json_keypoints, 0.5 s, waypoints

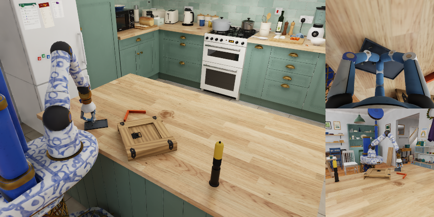R 428 294 22, 9 5 -99, 76 -64 4, 4, tips 0 -10 132, 8 5 132, -8 5 132. Base. Camera -383 -873 868, 71 51 -49, 59 -81 0
{"arm": {"points": [417.2, 287.9, 140.9, 419.1, 301.7, 21.1, 437.1, 286.6, 22.0], "thumb": [0.0, -9.6, 132.0], "index": [8.4, 5.1, 132.2], "middle": [-8.5, 5.0, 131.8]}, "base": [0.0, 0.0, 0.000]}

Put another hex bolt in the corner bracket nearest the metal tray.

{"arm": {"points": [424.5, 226.6, 198.8, 426.0, 238.6, 79.0, 442.3, 227.0, 79.7], "thumb": [0.0, -6.8, 130.3], "index": [4.8, 2.8, 129.5], "middle": [-5.4, 2.9, 129.6]}}
